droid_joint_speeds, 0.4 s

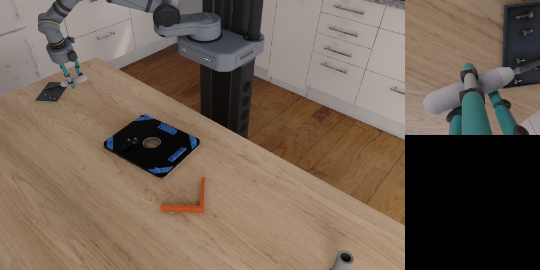R joints 34 5 57 77 -30 60 -118, 486 -405 809, -18 -10 -98, 94 -30 -14, 45. Torso joints 732. Base. Camera 1132 963 1651, -57 -52 -64, -67 74 0

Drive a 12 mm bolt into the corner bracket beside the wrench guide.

[-0.02, 0.01, -0.03, 0.05, 0.01, -0.01, 0.08, 0.76, 0.000, 0.000, 0.000, 0.000]
